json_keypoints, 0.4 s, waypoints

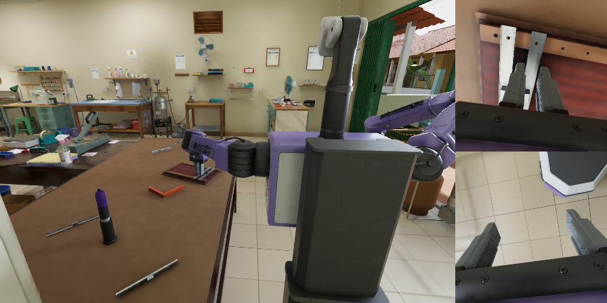R 372 -330 176, -43 0 -90, 0 100 0, 94. L 593 518 39, 0 -1 -100, 34 94 -1, 20. Base. Camera -574 223 581, 94 10 -33, 11 -99 0
{"right": {"points": [423.5, -329.7, 284.5, 372.2, -386.7, 176.0, 372.7, -272.7, 175.8]}, "left": {"points": [593.6, 518.9, 159.1, 600.1, 537.0, 39.0, 586.4, 499.6, 39.3]}, "base": [0.0, 0.0, 0.000]}

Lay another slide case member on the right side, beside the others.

{"left": {"points": [593.2, 518.9, 201.2, 599.5, 536.9, 81.1, 585.8, 499.5, 81.4]}, "base": [0.2, 0.0, 0.000]}
